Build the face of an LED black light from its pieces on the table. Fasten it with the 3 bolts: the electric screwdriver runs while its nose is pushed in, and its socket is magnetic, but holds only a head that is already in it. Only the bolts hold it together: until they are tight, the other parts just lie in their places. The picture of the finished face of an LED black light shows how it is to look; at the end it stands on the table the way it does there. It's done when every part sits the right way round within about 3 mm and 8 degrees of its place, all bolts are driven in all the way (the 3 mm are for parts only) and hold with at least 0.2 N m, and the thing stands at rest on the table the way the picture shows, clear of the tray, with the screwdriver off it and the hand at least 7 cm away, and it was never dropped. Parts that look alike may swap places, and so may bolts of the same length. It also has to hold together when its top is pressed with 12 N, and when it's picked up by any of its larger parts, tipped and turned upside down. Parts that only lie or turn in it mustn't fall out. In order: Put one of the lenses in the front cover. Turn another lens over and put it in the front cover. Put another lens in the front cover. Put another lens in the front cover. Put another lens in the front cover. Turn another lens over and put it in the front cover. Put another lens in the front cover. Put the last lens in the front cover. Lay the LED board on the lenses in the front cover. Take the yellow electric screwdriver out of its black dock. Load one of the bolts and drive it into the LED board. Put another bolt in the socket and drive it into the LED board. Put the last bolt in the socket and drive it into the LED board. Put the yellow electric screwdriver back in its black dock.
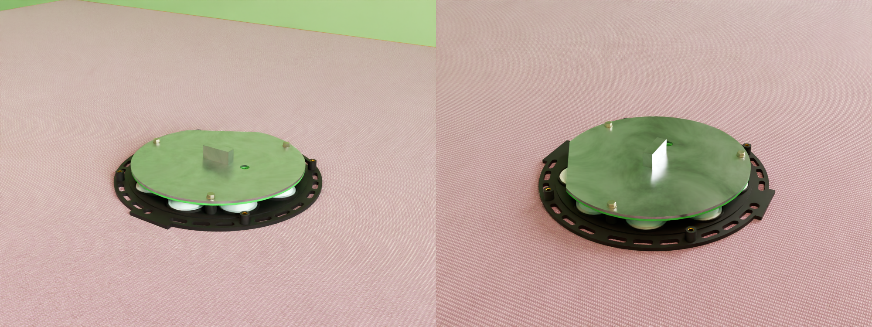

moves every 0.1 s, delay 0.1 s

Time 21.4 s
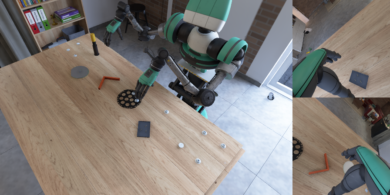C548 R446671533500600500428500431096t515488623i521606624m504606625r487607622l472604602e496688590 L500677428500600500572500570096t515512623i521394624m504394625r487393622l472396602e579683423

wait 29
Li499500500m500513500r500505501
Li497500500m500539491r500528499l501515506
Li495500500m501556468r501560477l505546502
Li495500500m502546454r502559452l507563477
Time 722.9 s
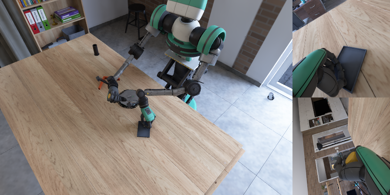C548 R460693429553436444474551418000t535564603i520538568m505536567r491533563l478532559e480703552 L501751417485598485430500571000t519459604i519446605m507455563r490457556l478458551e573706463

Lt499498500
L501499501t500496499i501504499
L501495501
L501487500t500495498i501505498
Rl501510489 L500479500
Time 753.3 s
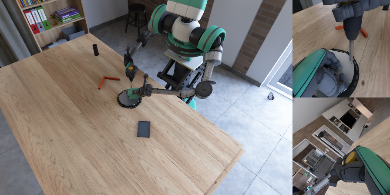C548 R489696481580493441441489420000t535564603i520538568m506536567r491533563l478531559e492713608 L479745481501587550600500497003t517466606i518440608m507457574r490460566l479461560e586693444

Rl501510490
hold
hold
Lr499501500
Lm501500500
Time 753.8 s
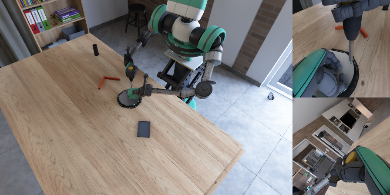C548 R489696481580493441441489420000t535564603i520538568m506536567r491533563l478532559e492713608 L479745481502587550600500497003t517466606i518439608m506456575r490460566l479461560e585693444

hold
Rm499508494
hold
Lr500499500
Lm499501499
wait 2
Lr500500501
Rm500508493
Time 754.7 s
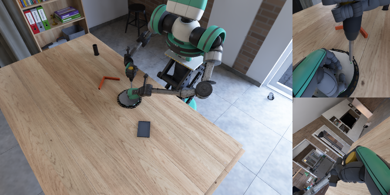C548 R489696481580493441441489420000t535564603i520538568m505536567r491533563l478532559e492713608 L479745481501587550600500497003t517466606i518440608m506457574r490460566l479461560e585693444

hold
Lr500499501
hold
Ri501507490
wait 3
Lr499500500
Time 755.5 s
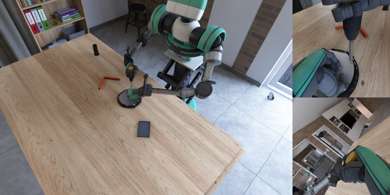C548 R489696481580493441441489420000t535564603i520538568m506536567r491533563l478532559e492713608 L479745481501587550600500497003t517466606i518440608m506457574r490460567l479461560e586693444

hold
hold
hold
hold
hold
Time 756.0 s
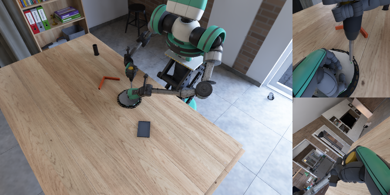C548 R489696481580493441441489420000t535564603i520538568m506536567r491533563l478532559e492713608 L479745481501587550600500497003t517466606i518440608m506457574r490460566l479461560e586693444

Ri500507490
hold
Lr500499499
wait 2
R498500502500501500500
R495501503500501498500r498511491
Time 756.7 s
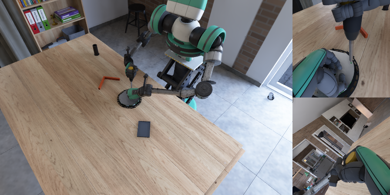C548 R489696481580493440440489421000t535564603i520538568m506536567r491533563l478532559e492713608 L479745481501587550600500497003t517466606i518440608m506457574r490459566l479461560e585693444

R495501502500500498500 Lr501500500
R498502500
R500502500m499508493 Lr500501501
hold
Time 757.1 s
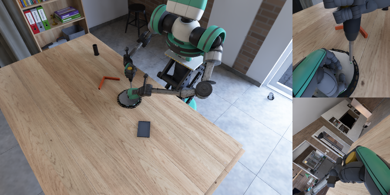C548 R487697482580491440440491421000t535564603i520538568m506536567r490533563l478532560e493714608 L479745482502587550600500497003t517466606i518440608m506457574r491459566l479461560e585693444

R500500501
Rr499511490
hold
hold
Ri501507490
hold
Rm500508493
hold
hold
Lr500499500
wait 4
Lr499500500
hold
Ri500507490
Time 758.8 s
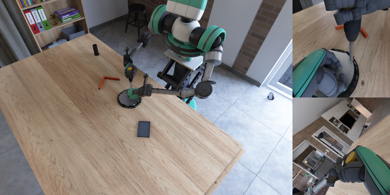C548 R487697482580491440440490421000t535564603i520538568m505536567r491533563l478532560e493714608 L479745481501587550600500497003t517466606i518440608m506457574r490460566l479461560e585693444

hold
hold
Rr499510489
hold
hold
hold
Lr501500500
Rl501510489
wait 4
R500500500r498511490 Lr499500500
R500501499i501507490
hold
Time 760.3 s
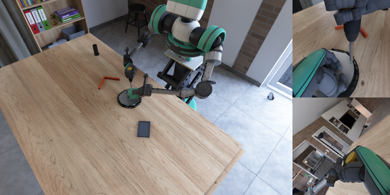C548 R487697482580491440440490421000t535564603i520538568m505536567r491533563l478531559e493714608 L479745482502587550600500497003t517466606i518440608m506457574r490460566l479461560e585693444

R500500501
R500500501
hold
hold
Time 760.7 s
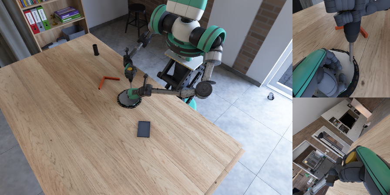C548 R487698482580491440440490421000t535564603i520538568m505536567r491533563l478531559e493714608 L479745481502587550600500497003t517466606i518440608m506457574r490460566l479461560e585693444

R501499500
R501500501m500508494
Rr499511490
hold
R499499500
R500500499i500507490
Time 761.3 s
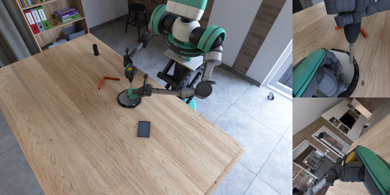C548 R487698482580491441440490421000t535564603i520538568m506536567r491533563l478532559e494714608 L479745481502587550600500497003t517466606i518440608m506457574r490460566l479461560e585693444

R501500500
Lr500500501
R501499501l501510490
R501500501
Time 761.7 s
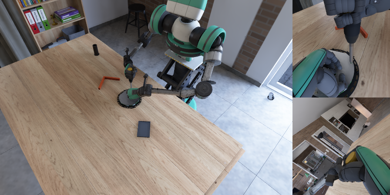C548 R487698482580491440440490421000t535564603i520538568m506536567r491533563l478532559e494714608 L479745481502587550600500497003t517466606i518440608m506457574r490460566l479461560e585693444

R500501500
R500501500500500500500
R500501500
R500501501m499508493
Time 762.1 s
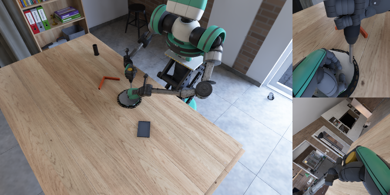C548 R487699482580491440440490421000t535564603i520538568m506536567r491533563l478532559e494715607 L479745481502587550600500497003t517466606i518440608m506457574r490460566l479461560e585693444

R500501501
R500501500
Lr501500500
hold
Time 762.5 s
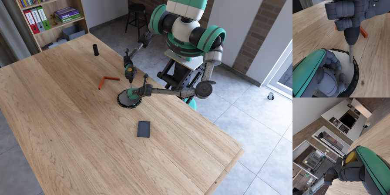C548 R487699482580491440440490421000t535564603i520538568m505536567r491533563l478532559e495715607 L479745482502587550600500497003t517466606i518440608m506457574r490460567l479461560e585693444

hold
Lr500500499
hold
Rm500508493
Lr499500500
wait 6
Ri501507490
Lr500499501
hold
hold
hold
hold
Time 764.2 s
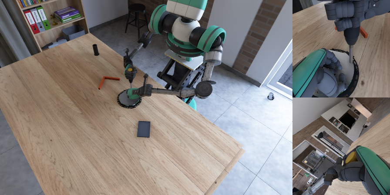C548 R487699482580491440440490421000t535564603i520538568m506536567r491533563l478532559e494715607 L479745481502587550600500497003t517466606i518440608m506457574r489460566l479461560e585693444

Rr498511491 Lr499500500
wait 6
R500500501r498511490 Lr501500500
R500501501499500499500
R500502501e502501499
R500503500
